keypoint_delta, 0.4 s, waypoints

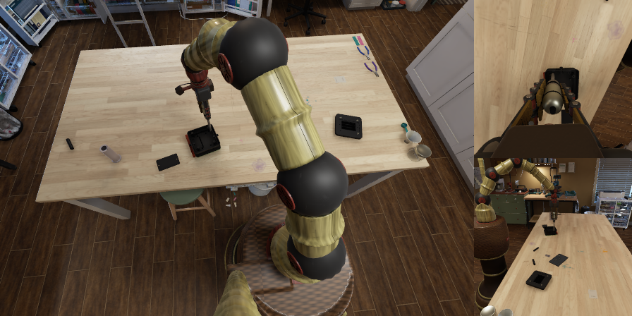R -133 772 579, 1 100 0, 39 0 -92, 32. Base. Camera 974, 0 91 42, 100 0 0

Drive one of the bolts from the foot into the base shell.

R500504500512499471487499530 B500500500
